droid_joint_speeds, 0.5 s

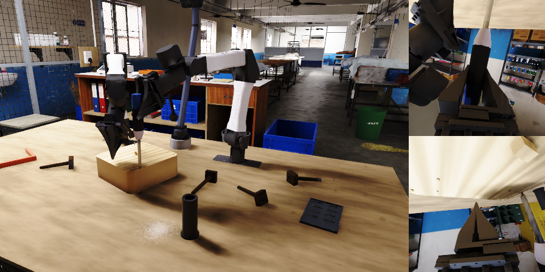R joints 40 20 91 33 104 18, 441 -22 864, 60 18 -78, -29 96 0, 0. L joints 30 -9 105 18 90 1, 437 85 1015, 79 -45 -42, 49 87 -2, 34. Camera 1135 604 1220, -88 -37 -30, -39 92 2

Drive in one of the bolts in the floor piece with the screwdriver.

[0.00, 0.00, 0.00, 0.00, 0.00, 0.00, 1.00, -0.01, 0.02, -0.01, -0.01, -0.01, -0.01, 0.69]
